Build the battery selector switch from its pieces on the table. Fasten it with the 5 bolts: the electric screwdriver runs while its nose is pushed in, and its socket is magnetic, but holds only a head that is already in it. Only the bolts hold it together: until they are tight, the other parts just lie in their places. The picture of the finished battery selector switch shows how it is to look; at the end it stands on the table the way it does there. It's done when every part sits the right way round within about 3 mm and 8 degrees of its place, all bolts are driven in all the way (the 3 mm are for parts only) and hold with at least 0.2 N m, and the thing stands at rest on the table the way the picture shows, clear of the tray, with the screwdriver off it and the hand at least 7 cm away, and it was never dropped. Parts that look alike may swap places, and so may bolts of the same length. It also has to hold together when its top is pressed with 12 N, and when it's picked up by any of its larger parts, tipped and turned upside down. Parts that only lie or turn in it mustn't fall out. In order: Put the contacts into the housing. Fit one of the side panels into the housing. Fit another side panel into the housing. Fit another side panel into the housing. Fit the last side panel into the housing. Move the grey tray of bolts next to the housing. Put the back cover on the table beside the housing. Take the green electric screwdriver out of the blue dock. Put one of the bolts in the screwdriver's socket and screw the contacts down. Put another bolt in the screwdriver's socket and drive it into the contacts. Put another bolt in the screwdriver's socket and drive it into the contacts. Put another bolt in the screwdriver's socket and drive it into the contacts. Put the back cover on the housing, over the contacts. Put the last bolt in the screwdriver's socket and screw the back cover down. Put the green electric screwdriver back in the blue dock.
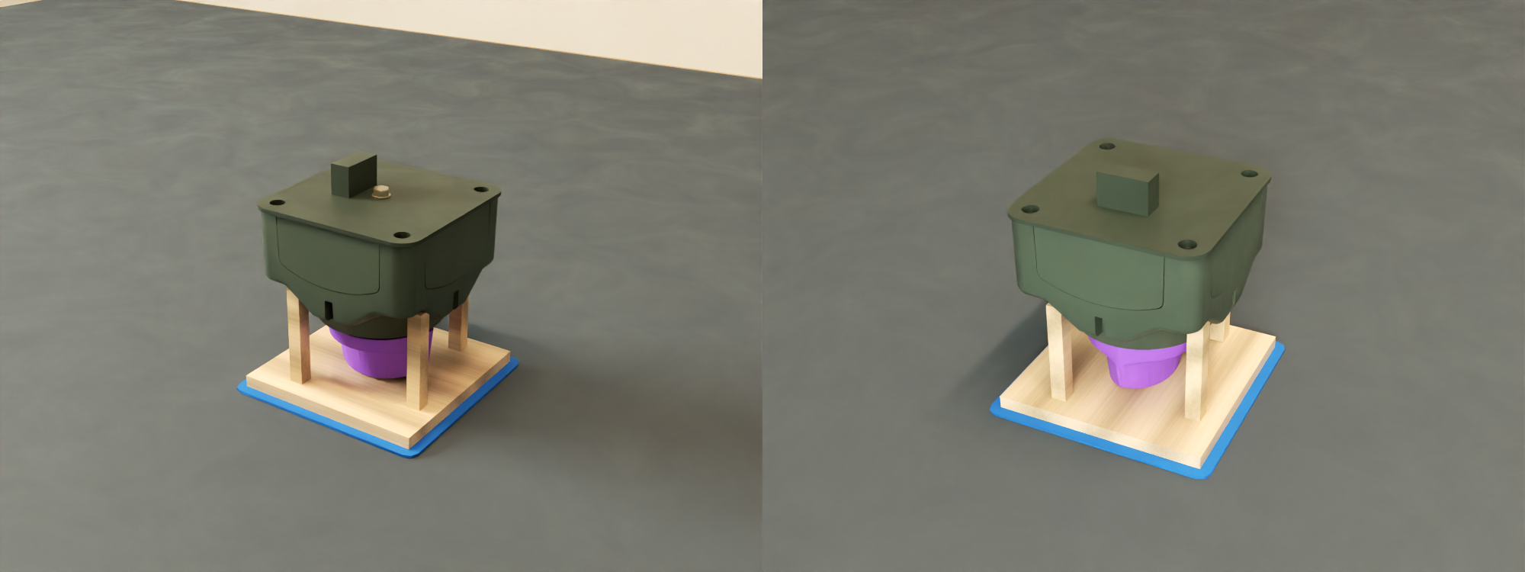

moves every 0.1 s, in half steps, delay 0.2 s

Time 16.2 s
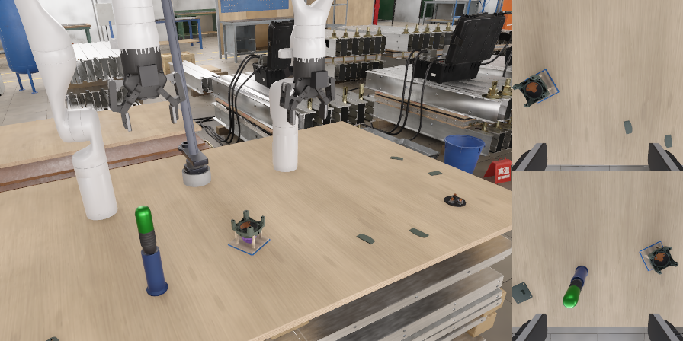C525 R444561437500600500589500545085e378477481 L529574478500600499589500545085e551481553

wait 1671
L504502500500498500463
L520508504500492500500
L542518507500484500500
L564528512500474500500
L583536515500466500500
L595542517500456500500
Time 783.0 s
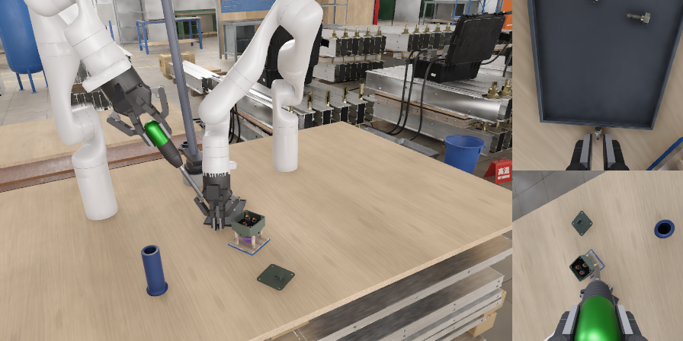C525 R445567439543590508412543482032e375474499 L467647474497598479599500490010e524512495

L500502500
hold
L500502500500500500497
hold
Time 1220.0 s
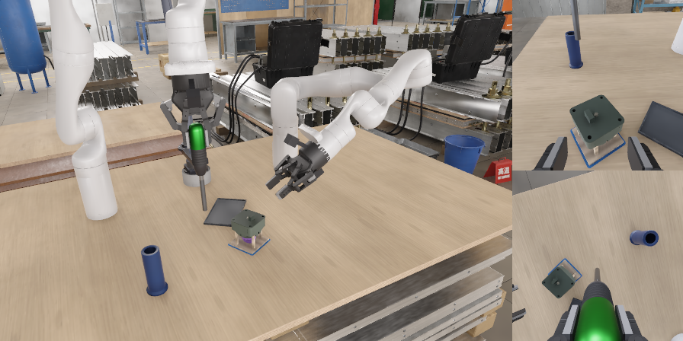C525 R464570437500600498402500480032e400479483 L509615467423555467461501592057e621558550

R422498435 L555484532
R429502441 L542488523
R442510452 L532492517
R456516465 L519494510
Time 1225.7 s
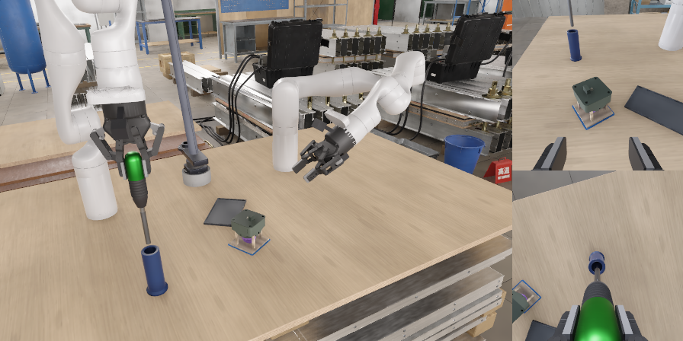C525 R438577417500600497402499480032e392478479 L526610477423555468461500592057e625562572

R502560501
R502566501
R502564501
R502556501
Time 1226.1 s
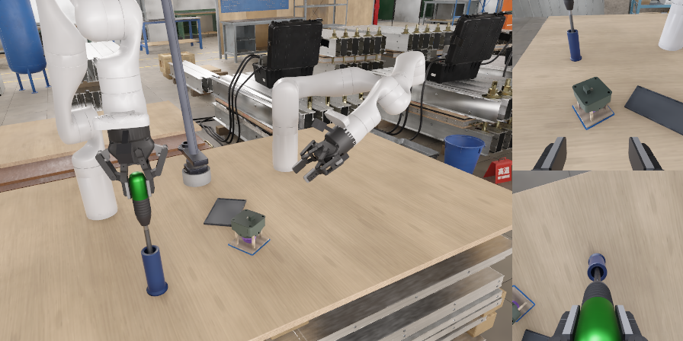C525 R438591417499600498402499480032e396480476 L526610477423555468461500592057e625562572

R500546500
R500532500
R499522502
R502512501
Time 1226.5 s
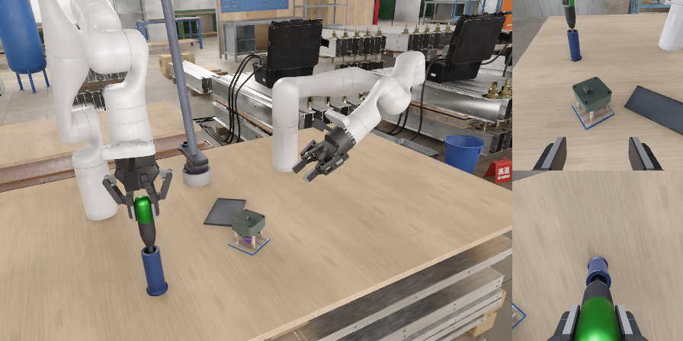C525 R438602417500600497402499480032e398481473 L526610477423555468461500592057e625562572

R500508500
R499506502
hold
R501504503501500498500
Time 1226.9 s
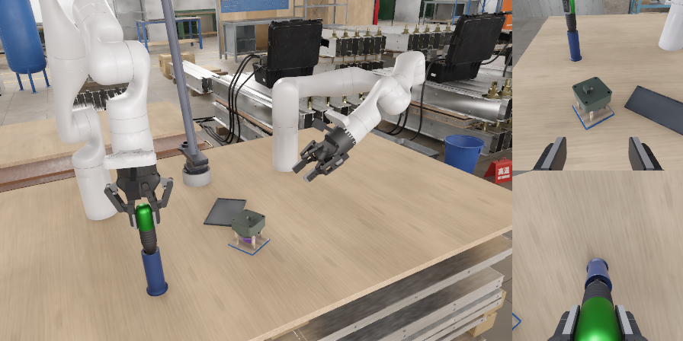C525 R438605417499600497402499480032e400482471 L526610477423555468461500592057e625562572

hold
hold
hold
hold
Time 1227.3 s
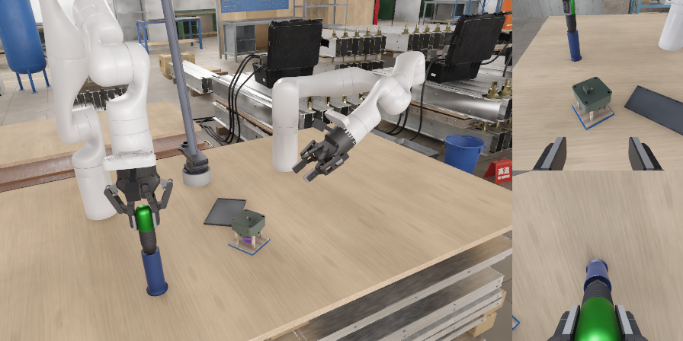C525 R438606417499600496402499480032e400482471 L526610477423555468461500592057e625562572

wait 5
R503502504501500498524
hold
hold
hold
R498500499
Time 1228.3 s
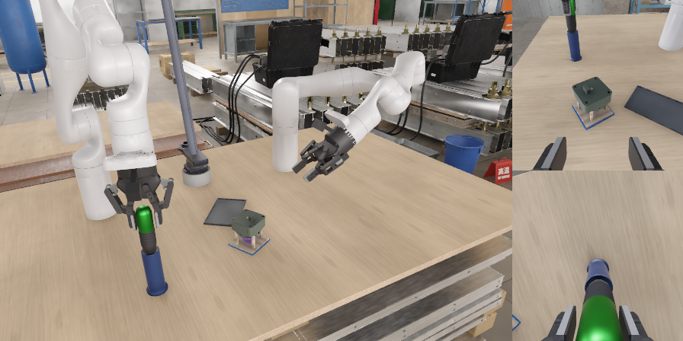C525 R438606417500600497402499480058e399482472 L526610477423555468461500592057e625562572

R498498499
R498496499
R500488500
R500480500
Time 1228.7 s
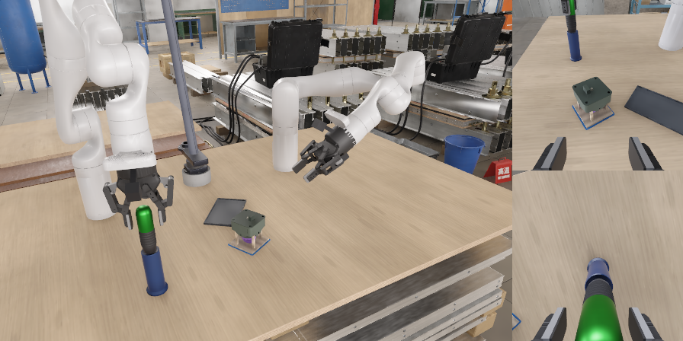C525 R438606417500600497402500480056e399482472 L526610477423555468461500592057e625562572

R500470500
R500464500
R500456500
R498448499
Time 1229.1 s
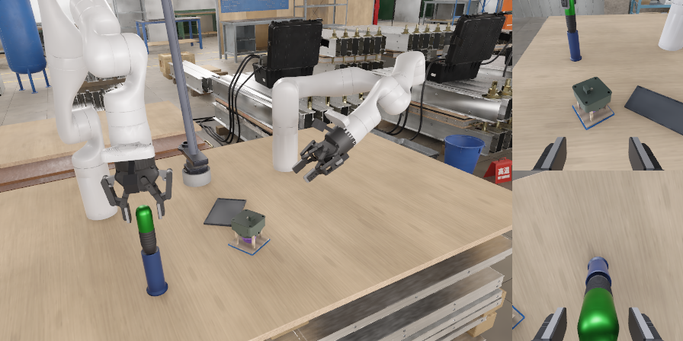C525 R438600417500600497402500480056e397481474 L526610477423555468461500592057e625562572

R505446503
R515450506
R524454511
R526458512
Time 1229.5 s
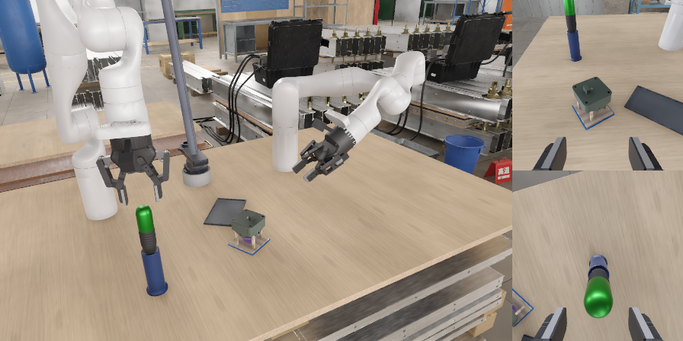C525 R439589418500600497402500481056e394479477 L526610477423555468461500592057e625563572

R525468513 Le502508501
R519478510
R511488506
hold
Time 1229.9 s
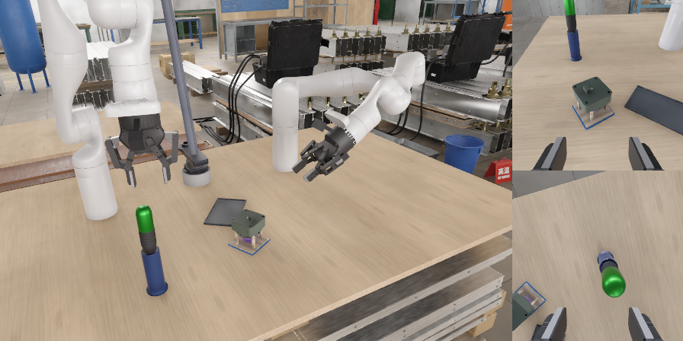C525 R444582420500600497402500480056e395479479 L526610477423555468461500592057e626563571

hold
hold
hold
R500500500
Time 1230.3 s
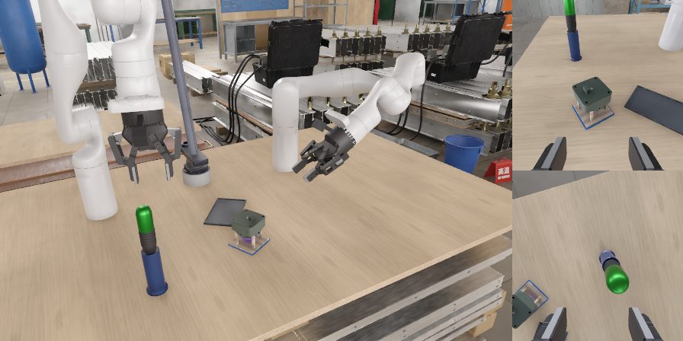C525 R445581420500600497402500480056e395479479 L526610477423555468461500592057e626564571

hold
hold
hold
hold
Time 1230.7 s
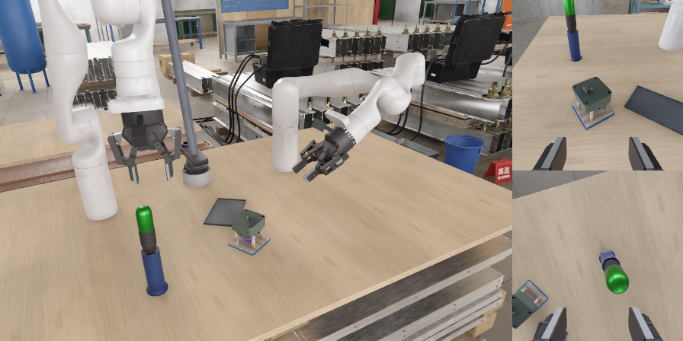C525 R445581420500600497402500480056e395479479 L526610477423555468461500592057e626563571

hold
hold
hold
hold
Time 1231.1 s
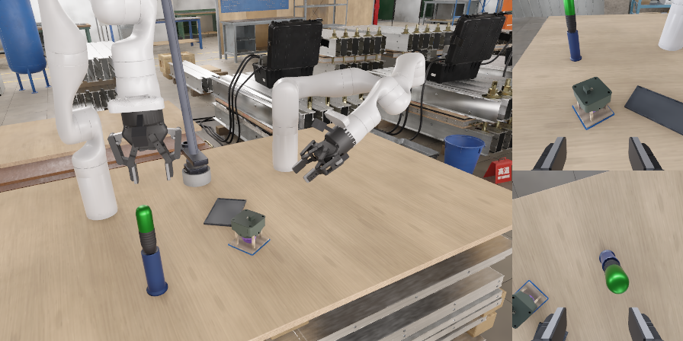C525 R445581420500600497402500480056e395479479 L526610477423555468461500592057e626563571

done
